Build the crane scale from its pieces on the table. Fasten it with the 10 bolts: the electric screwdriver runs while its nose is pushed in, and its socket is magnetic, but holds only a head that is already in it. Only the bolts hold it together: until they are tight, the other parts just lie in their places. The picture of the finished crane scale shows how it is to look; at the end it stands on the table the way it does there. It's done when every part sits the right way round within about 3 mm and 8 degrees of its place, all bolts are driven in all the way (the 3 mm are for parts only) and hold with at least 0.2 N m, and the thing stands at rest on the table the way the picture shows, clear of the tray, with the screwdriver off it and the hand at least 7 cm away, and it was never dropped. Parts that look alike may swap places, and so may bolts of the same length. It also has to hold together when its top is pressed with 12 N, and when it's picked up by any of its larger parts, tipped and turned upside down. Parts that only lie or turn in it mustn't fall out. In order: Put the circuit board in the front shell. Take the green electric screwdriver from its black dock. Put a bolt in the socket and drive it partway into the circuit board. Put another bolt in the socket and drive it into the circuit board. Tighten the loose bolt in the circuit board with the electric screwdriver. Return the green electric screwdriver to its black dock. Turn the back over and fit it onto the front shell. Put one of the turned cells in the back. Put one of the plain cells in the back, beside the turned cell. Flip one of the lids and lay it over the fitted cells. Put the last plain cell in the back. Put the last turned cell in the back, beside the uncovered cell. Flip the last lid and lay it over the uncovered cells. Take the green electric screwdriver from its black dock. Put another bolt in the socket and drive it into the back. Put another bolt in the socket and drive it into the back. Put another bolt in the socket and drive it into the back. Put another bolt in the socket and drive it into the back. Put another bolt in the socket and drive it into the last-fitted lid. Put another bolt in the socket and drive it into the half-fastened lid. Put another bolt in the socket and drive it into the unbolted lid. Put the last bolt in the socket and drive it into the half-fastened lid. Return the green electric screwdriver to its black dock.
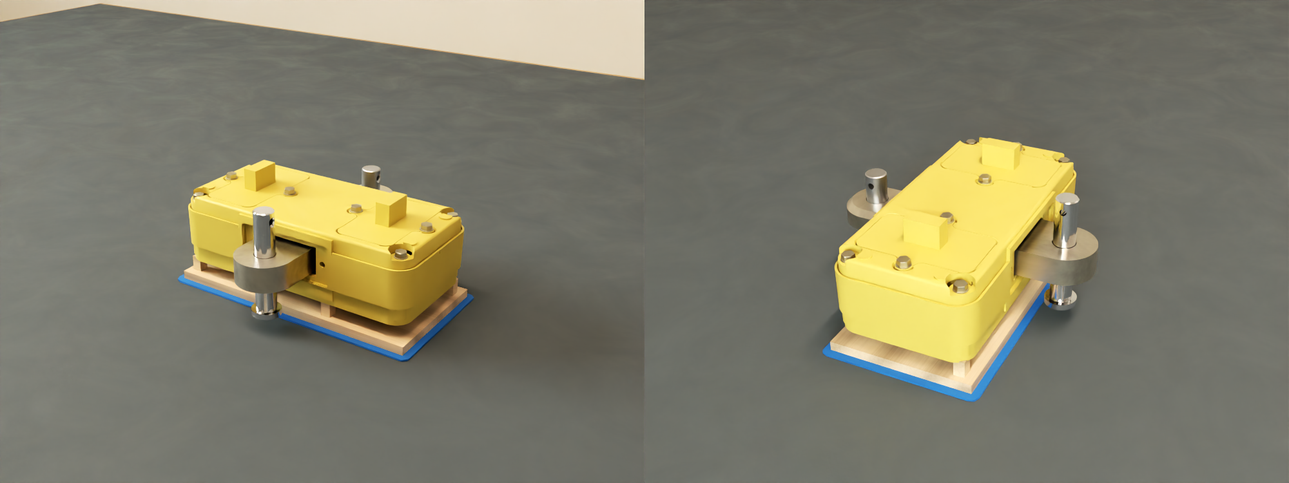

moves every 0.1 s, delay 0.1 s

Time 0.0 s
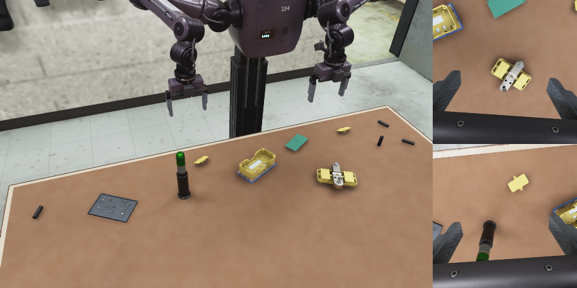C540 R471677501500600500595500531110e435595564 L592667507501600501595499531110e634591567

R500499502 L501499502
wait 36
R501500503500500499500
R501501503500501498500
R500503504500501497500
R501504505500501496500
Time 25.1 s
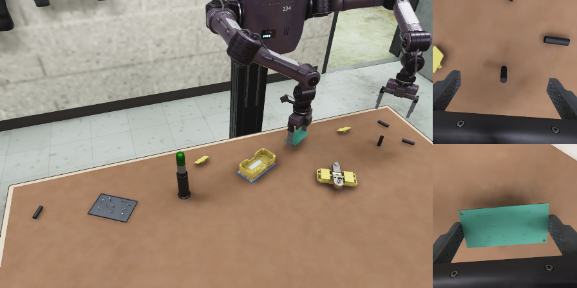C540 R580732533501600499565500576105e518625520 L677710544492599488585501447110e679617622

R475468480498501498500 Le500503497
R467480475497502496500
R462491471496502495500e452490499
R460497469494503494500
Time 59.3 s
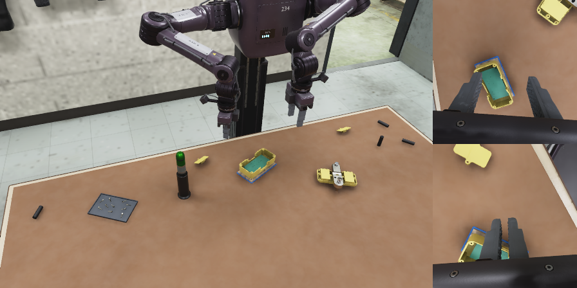C540 R506715513500600500521500598008e444616540 L567687501500600501530501405056e613599556

hold
hold
hold
hold
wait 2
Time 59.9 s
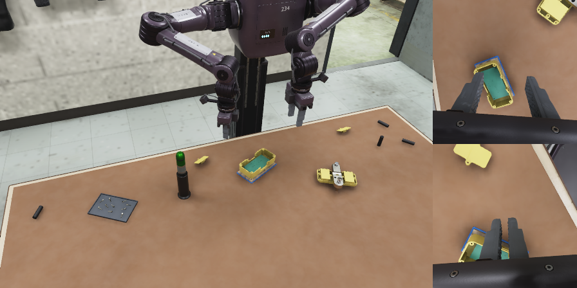C540 R506715513500600500521500598008e444616540 L567687501500600501530501405053e613599556

B500497500
B500492500
B501485500
B501478500
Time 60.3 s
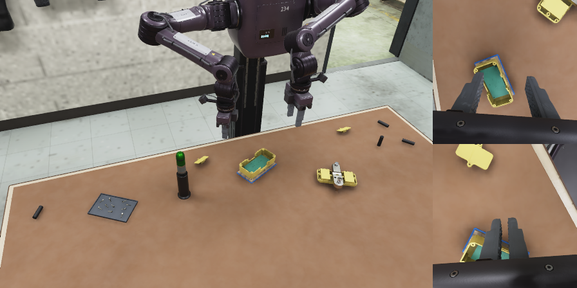C540 R504714512500600500521500598008e443616540 L565687500500600501530501405053e612599556

L499500501 B502471500
B502465499
B502459499
B502455500
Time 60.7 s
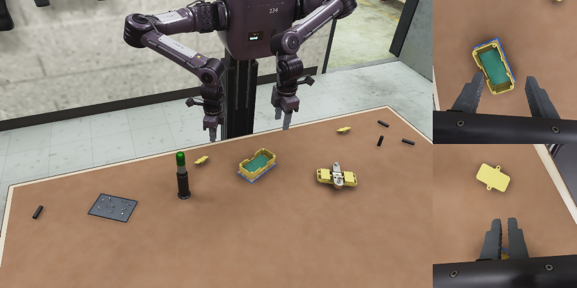C540 R491715507500600500522500598008e431617536 L552687495500600501530501405053e600599551

B502451500
B502448499
B503445499
B503443499
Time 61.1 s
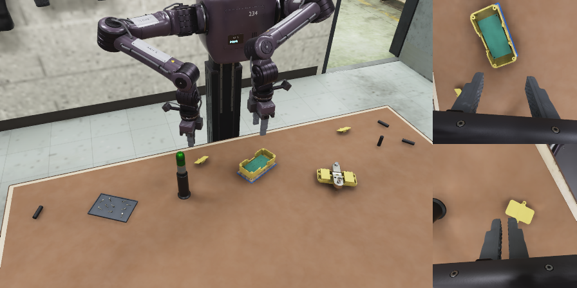C540 R470715499500600500522500598008e411617528 L531687487500600501530501405053e580599544

B503442500
B503442500
B503443499
B502444499
